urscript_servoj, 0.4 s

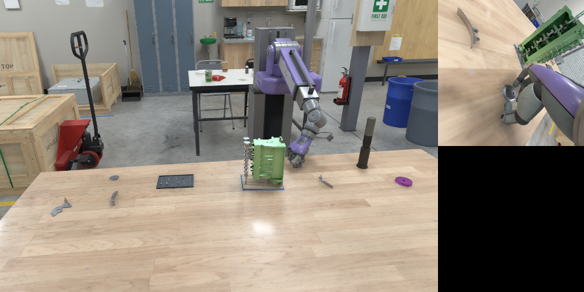R joints -2 66 64 -45 -53 73, 615 -82 -2, -7 -13 -99, 65 -75 5, 21, tips 16 20 105, 17 76 105, 6 37 87, -8 32 78, -18 33 70. Torso joints 679. Base. Camera 1785 -547 659, -90 9 -42, 10 99 -1
servoj([-0.0342, 1.1436, 0.064, -0.7918, -0.9251, 1.2717])
rq_move(198)
set_thumb([0.016, 0.020, 0.105])
set_index([0.017, 0.076, 0.105])
set_middle([0.006, 0.037, 0.087])
set_ring([-0.008, 0.032, 0.078])
set_little([-0.018, 0.033, 0.070])
set_torso([0.679])
set_base([0.000, 0.000, 0.0000])

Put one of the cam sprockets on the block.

servoj([-0.0342, 1.1416, 0.065, -0.7934, -0.9233, 1.2740])
rq_move(213)
set_thumb([0.017, 0.024, 0.104])
set_index([0.018, 0.071, 0.105])
set_little([-0.018, 0.033, 0.071])
